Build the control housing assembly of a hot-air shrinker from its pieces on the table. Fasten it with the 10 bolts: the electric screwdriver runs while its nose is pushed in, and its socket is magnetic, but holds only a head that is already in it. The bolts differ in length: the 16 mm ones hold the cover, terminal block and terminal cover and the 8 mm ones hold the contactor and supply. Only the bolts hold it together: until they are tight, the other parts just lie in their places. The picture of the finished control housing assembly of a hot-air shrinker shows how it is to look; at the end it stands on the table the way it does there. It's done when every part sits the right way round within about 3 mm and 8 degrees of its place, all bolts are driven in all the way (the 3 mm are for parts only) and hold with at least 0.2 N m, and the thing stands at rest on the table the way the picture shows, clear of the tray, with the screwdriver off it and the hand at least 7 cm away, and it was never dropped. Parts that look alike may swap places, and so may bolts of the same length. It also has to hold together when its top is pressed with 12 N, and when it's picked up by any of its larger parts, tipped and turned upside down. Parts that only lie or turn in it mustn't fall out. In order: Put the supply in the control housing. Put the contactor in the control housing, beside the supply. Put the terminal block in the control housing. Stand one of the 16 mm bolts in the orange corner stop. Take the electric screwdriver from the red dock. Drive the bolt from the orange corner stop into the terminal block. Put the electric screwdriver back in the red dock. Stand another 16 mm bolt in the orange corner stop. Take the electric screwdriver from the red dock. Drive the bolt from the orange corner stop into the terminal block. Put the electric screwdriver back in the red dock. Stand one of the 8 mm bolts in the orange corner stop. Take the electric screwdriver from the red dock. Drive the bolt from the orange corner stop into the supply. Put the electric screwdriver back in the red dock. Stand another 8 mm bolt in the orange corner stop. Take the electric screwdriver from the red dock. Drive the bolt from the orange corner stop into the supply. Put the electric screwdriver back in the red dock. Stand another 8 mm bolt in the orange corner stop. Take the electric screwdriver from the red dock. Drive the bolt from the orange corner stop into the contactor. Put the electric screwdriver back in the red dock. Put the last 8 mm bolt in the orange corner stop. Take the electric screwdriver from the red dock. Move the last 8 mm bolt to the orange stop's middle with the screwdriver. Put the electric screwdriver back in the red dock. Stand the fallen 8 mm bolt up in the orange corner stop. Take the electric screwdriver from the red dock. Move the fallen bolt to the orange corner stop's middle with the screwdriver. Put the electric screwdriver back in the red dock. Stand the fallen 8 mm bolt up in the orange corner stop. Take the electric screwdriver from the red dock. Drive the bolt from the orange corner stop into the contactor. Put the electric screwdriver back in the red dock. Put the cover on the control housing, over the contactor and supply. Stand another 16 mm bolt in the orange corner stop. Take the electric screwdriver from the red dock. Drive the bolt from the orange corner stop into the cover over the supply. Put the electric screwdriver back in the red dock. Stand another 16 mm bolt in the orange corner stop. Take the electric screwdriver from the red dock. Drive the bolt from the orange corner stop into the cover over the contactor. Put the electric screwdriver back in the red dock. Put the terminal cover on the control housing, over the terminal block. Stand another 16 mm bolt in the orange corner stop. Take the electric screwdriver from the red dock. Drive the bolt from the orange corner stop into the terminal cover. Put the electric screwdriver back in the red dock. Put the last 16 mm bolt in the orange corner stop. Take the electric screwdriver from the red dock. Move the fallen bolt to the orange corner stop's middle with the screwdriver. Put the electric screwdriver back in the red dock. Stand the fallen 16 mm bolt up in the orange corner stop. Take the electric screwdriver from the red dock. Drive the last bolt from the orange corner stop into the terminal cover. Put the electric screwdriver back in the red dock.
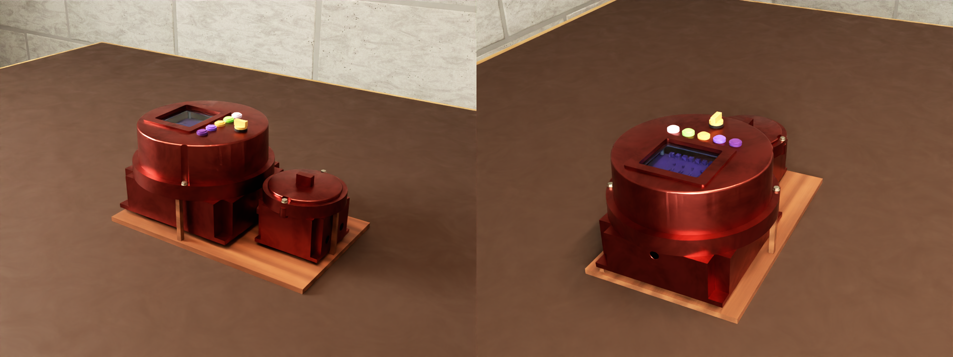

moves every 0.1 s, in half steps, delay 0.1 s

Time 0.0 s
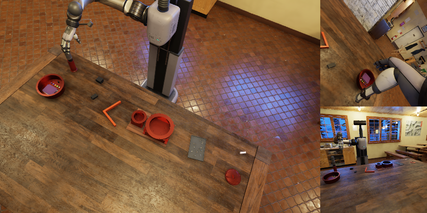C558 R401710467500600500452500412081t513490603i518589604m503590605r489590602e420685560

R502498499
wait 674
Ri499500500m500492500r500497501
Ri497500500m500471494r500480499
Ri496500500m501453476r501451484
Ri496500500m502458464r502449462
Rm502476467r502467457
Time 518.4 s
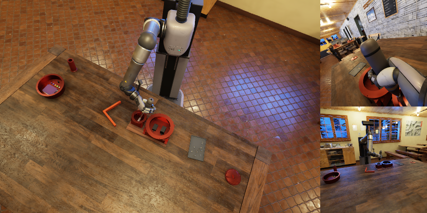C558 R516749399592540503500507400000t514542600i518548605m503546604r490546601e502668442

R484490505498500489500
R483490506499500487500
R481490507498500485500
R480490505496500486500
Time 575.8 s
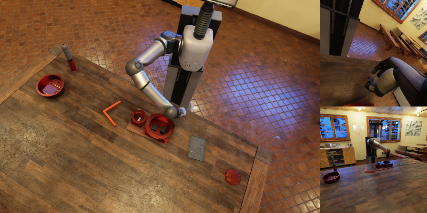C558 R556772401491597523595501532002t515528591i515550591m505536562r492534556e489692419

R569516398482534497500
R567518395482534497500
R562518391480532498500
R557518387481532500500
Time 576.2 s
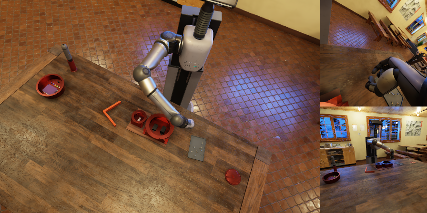C558 R568775382497599514599501512002t515528591i515550591m505536562r492534556e499695413

R553516387481532500500
R548518399484530501500
R537522423487524501500
R523530450489516502500
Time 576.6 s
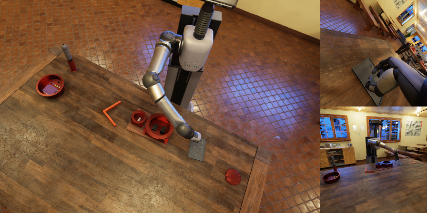C558 R577778362499600505600501493002t515528591i515550591m505536562r492534556e511700408

R510538475
R504536491
R502524499
hold
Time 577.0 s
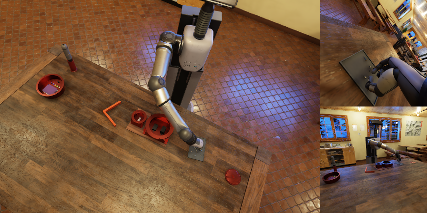C558 R580783355499600501599501486002t515528591i515550591m505536562r492534556e517705407

hold
hold
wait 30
R501502502
R501506502500502500500
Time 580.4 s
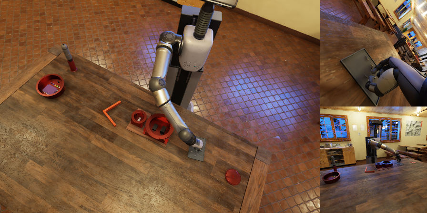C558 R580785355499600501599501486002t515528591i515550591m505536562r492534556e518706407

R504510502
R504510502500504500500
R504510502
R504510502500504500500
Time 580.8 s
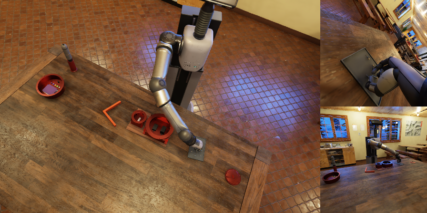C558 R580787355499600501599501484002t515528591i515550591m505536562r492534556e518707407

R504510502
R501510502
R501510502
R501510502
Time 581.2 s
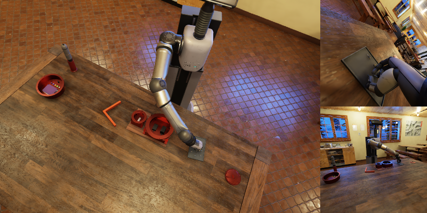C558 R581789355499600501599501483002t515528591i515550591m505536562r492534556e519708407

R501508502
R501506502
R501504502
R501504502
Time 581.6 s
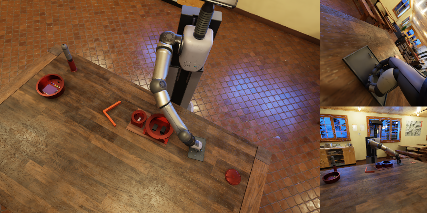C558 R581790355499600501599501483002t515528591i515550591m505536562r492534556e519710407

R501506502
hold
R501498502
hold
Ri500501501
hold
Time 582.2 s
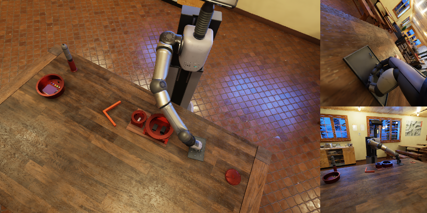C558 R581791355499600501599501483002t515528591i515550591m505536562r492534556e519710407

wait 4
Rt500501500i500499500
R501500502
Rt500501499
Rt500501500
R501502502t500501499i500499499
Rt500503499i500497499m500500499r500500499
R501500502499500498500t501504498i501495498m500500497r500500497
R503500501499500494500
